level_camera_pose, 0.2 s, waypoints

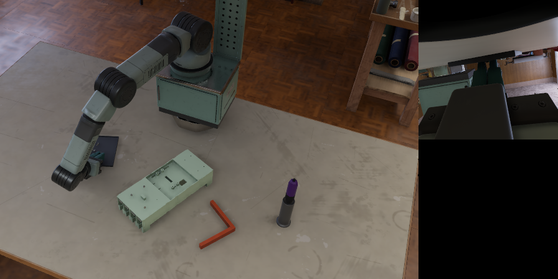R -341 1325 1189, 27 48 83, -95 0 31, 6. Camera 1347, 3 72 70, 100 -4 0
R415831547527548583405500531006

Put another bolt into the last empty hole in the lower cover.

R415829547527549582405501531000
